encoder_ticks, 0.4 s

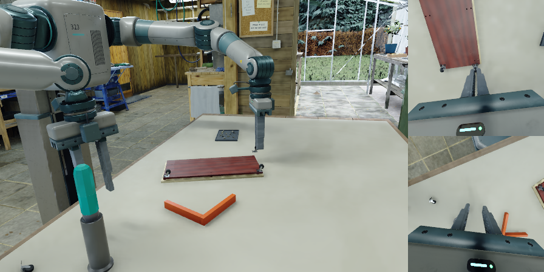R joints 65 78 -80 124 -106 77 -104, 451 -430 857, 6 1 -100, 47 88 4, 39. L joints 87 6 -112 55 -79 70 -111, 740 36 819, 0 0 -100, -36 93 0, 7. Torso joints 713. Base. Camera 882 -897 1156, -33 89 -30, 94 33 -5
2782,2934,1134,3463,846,2929,864,39,3034,2111,772,2669,1144,2840,781,7,713,0,0,2048

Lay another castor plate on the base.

2720,3028,1098,3522,647,2982,1007,43,3030,2110,771,2666,1141,2836,780,0,713,0,0,2048
